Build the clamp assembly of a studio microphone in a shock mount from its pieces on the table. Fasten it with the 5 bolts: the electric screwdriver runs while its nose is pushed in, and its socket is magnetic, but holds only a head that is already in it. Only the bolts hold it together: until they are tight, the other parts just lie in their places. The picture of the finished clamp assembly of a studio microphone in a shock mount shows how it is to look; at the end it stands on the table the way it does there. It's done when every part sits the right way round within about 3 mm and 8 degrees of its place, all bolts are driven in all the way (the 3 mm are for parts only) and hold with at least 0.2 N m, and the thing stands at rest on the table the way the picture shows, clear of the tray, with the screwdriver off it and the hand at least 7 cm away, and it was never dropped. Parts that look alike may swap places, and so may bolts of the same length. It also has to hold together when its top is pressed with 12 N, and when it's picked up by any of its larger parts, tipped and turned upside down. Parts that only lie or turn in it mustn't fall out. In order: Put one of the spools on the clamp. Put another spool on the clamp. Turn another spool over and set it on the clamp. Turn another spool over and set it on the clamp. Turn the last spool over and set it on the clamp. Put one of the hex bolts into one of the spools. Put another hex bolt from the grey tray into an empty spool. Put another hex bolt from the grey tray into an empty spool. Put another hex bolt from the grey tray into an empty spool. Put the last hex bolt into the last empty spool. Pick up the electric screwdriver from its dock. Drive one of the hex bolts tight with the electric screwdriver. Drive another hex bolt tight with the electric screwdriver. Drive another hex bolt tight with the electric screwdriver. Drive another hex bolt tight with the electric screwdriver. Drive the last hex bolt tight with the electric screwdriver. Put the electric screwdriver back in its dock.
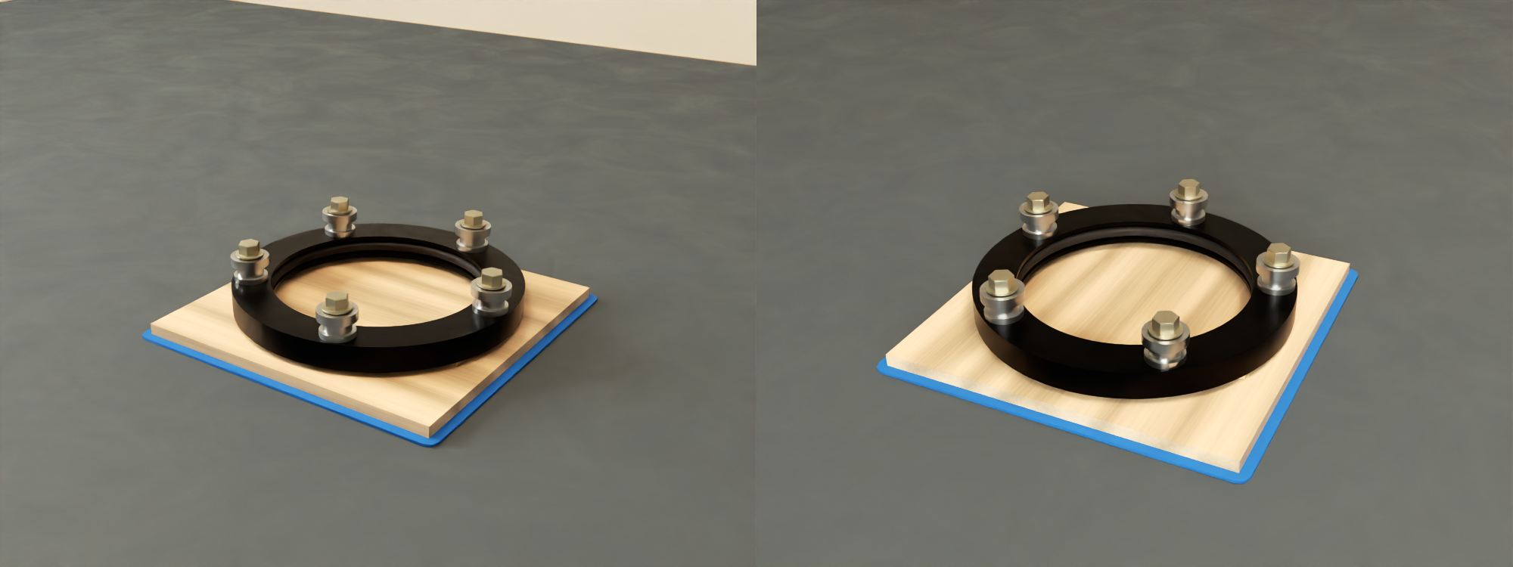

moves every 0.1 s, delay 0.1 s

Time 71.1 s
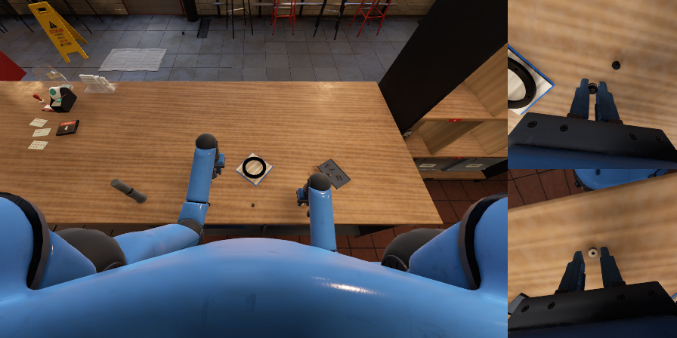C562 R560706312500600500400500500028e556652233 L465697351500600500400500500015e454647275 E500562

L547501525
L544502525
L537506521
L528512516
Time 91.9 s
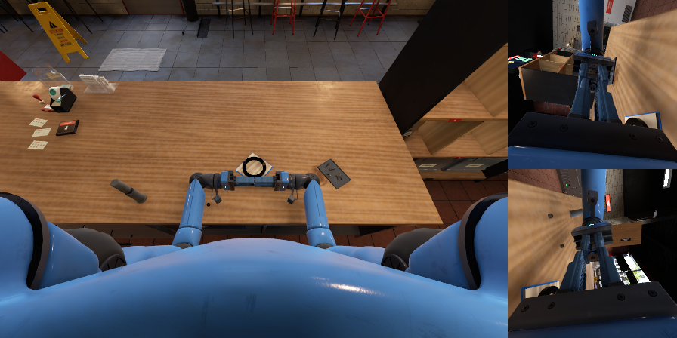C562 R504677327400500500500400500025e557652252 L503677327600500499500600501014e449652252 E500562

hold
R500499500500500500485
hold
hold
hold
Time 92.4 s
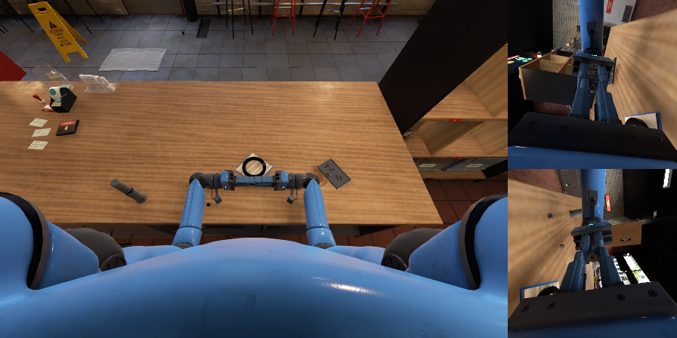C562 R504677327400500500500400500025e557652252 L503677327600500499500600501014e449652252 E500562

hold
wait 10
L500500500500500500515
L500500500500500500513
hold
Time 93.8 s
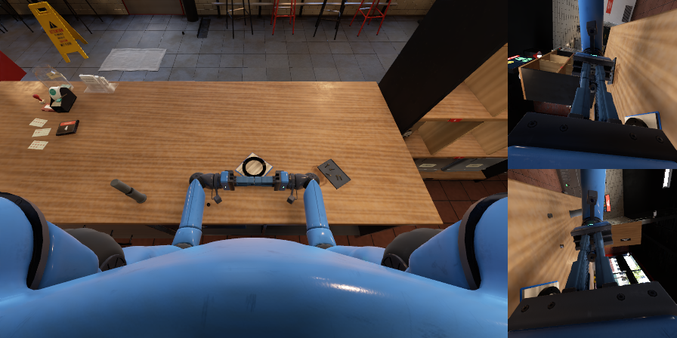C562 R504677327400500500500400500015e557652252 L503677327600500499500600501014e449652252 E500562

hold
hold
hold
R500500500 L499499500
R504501500500500498500 L494500500500500501500
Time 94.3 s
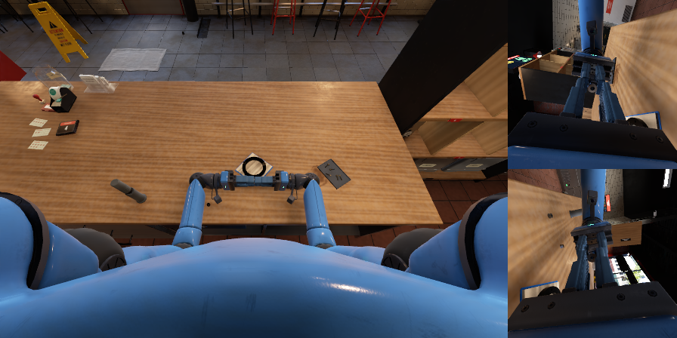C562 R504677327400500500500400500015e557652252 L503677327600500499500600501027e449652252 E500562

R509501501500500496500 L488501500500500504500
R511504506500500490500 L478503502500500510505
R510509511500500482500 L470506504500500517500
R508512514500499476500 L466509506500500523500
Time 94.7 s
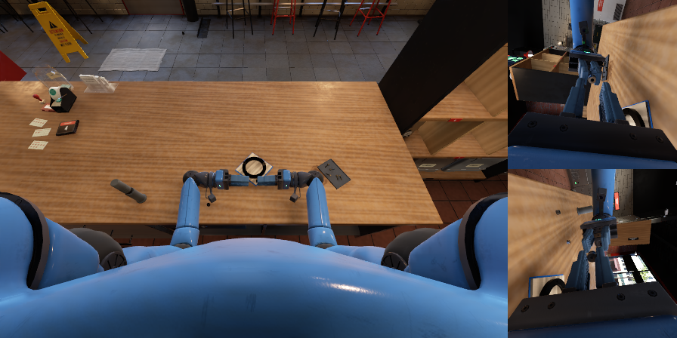C562 R508679329401516500484401500015e558652252 L494678328599515500485599501027e448652252 E500562

R506513515500499473500 L465512508500500527500
R503512515500500472500 L467513510500500529500
R502512515500500472500 L468512510500500529497
R502511515501500472500 L469512509500500529500
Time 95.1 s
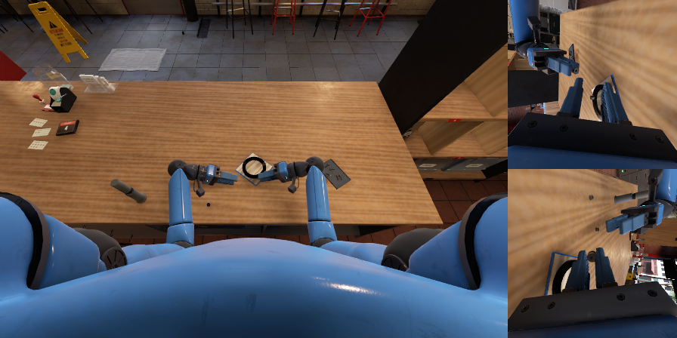C562 R510685336416554499446416500015e557651257 L479684332584554500446584501032e447652254 E500562

R502511514500500472500 L470512509500500529500
R501512514500500472500 L471512509500500529500
R501512513500500472500 L471512509500500528500
R501513513500500472500 L470513509500500528500
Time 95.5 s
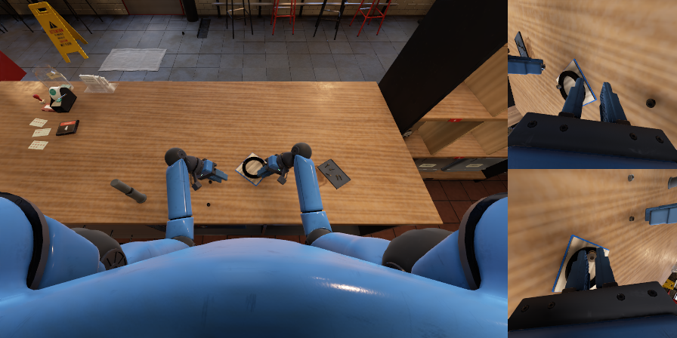C562 R510690342446584499416446500015e554650265 L466689336554584500416554500029e447651258 E500562

R501513514500500472500 L470514509500500528500
R501514513500500473500 L470516509500500528500
R501515512500500475500 L471520508500500526500
R501515509500499479500 L477522506500500521500
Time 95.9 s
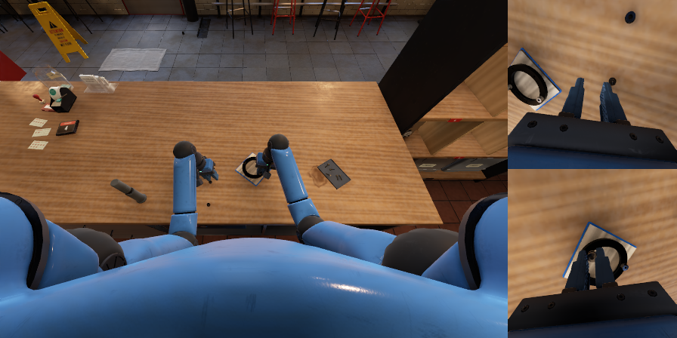C562 R511697348483599499401483500015e547647274 L453697340516599500401516500029e448651261 E500562

R501515506501499483500 L484523505500500516500
R500514503501500490500 L492520503500500510500
R500511501 L497515500
R500506500 L500508499
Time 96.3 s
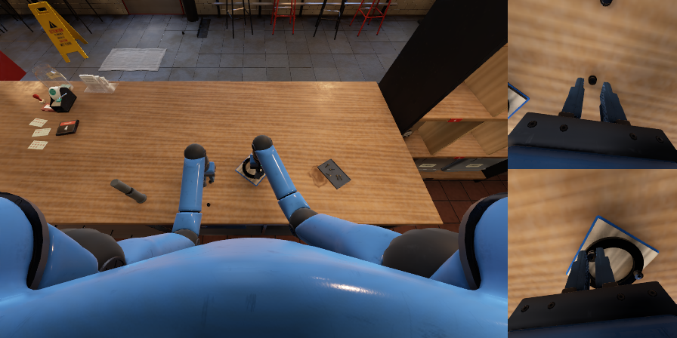C562 R511703350500600499400500500015e543645277 L449705341500600500400500500029e449651262 E500562

hold
hold
R500500500
L500500500
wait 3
